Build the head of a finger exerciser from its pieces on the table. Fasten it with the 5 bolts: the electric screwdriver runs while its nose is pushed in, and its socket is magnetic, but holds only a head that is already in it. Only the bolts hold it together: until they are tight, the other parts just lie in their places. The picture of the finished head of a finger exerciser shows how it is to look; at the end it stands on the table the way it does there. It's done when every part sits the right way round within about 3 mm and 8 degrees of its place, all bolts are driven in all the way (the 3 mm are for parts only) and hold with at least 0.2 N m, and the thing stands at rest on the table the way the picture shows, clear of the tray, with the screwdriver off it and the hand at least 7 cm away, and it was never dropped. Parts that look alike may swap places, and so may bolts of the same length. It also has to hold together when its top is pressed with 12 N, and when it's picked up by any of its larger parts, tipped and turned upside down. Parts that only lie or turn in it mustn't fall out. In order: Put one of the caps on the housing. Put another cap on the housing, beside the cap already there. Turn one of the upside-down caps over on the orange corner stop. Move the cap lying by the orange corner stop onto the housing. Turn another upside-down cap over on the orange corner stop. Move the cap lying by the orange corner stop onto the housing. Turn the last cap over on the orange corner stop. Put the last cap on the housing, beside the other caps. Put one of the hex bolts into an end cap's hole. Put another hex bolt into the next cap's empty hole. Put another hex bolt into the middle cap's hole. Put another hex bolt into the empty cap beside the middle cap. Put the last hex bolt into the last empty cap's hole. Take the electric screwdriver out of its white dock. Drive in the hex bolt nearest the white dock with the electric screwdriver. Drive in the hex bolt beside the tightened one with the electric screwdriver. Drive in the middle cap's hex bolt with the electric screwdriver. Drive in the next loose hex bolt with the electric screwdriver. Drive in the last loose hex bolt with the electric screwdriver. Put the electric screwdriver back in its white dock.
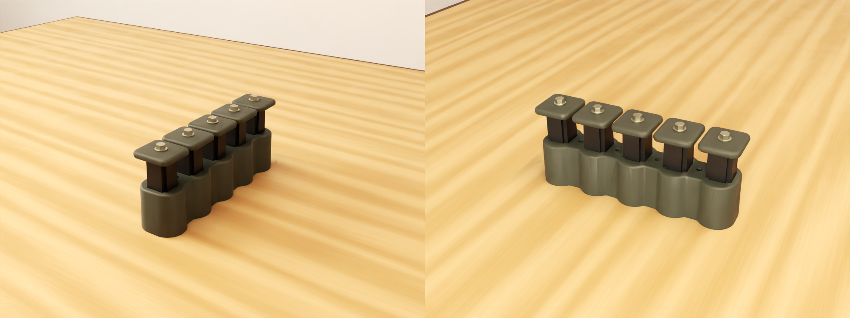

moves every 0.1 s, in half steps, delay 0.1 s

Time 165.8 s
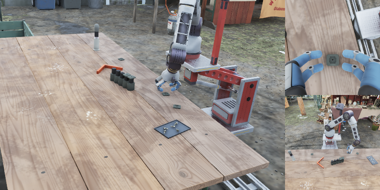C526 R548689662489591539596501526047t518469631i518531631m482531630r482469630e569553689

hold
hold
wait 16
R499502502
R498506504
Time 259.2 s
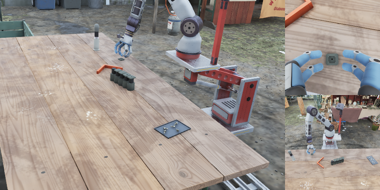C526 R476689791469591475437500578047t518468631i518532631m482532631r482468631e525543795

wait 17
R498504499
R497508497
R493512492
R491516491500502500500
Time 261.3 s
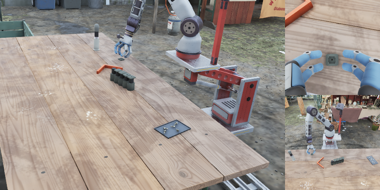C526 R476690791469592475437500578047t518468631i518532631m482532631r482468631e524544795

R489520491
R491520491
R493518492
R495514496
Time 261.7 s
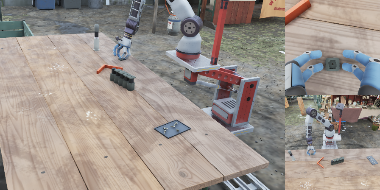C526 R474694789469592475438500578047t518468631i518532631m482532631r482468631e521547794

R496508498
R500506500t500502500i500497500m500497500r500502500
R500504500t500504500i500495500m500495500r500505500
Ri500495500
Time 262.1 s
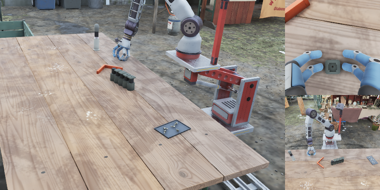C526 R473696789468592475438500579045t518469631i518530631m482531630r482468630e519548794

Rt500505500i500495500m500495500r500505500
Rt500505500i500496500m500495500r500505500
Rt500499500i500499500m500499500r500501500
Rt500500499i500497499m500497499r500504499
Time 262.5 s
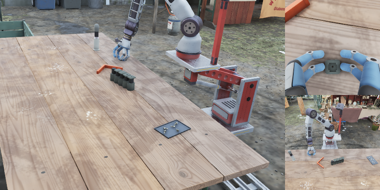C526 R473696789469592475438500579035t518474631i518525631m482526630r482473630e519548794

Rt500502499i500495498m500495499r500505499
Rt500503499m500495499r500505499
Rt500503500i500496499m500495499r500505499
hold
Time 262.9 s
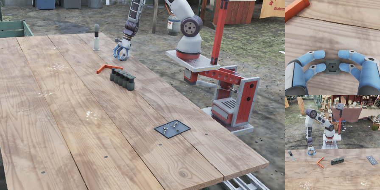C526 R473696789468592475438500579027t518477630i518520629m482525630r482475630e519548794

Rt500501500
Rm500496499r500504499
R500500500r500505499
R500496500m500495499
R500488500
R500480500
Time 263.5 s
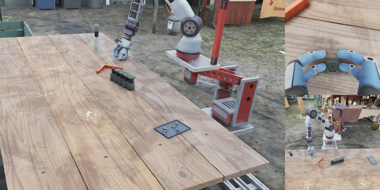C526 R473695789469592475438500579026t518478630i518519629m482525630r482475630e519548794

R500476500
R500476500
R500482500
R500486500
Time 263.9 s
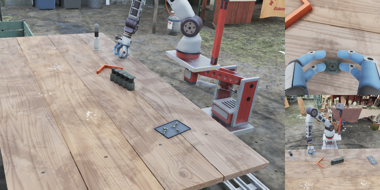C526 R473691789468592475438500578026t518478630i518519629m482524630r482475630e522545793

hold
hold
hold
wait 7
R497500497499500502500
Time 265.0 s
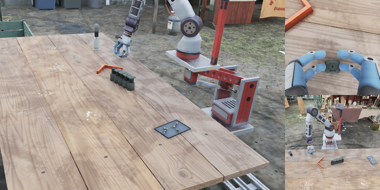C526 R473690789468592475438500579026t518478630i518519629m482524630r482475630e524544793

R494498493497498503500
R492496483492494503500
R487492475489490506500
R483490466485486509500
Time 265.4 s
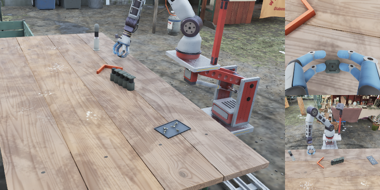C526 R472689786467590471436502577026t518478630i518519629m482524630r482475630e523544793

R480488462482484510500
R477486459480482511500
R475486458480482511500
R476486456479482512500
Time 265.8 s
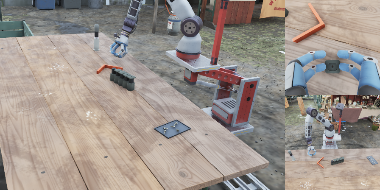C526 R468686778466583456427506568026t518478630i518519629m482524630r482475630e522546793

R480486456479482512500
R480486458479484512500
R481486461479484512500
R482486461479484512500
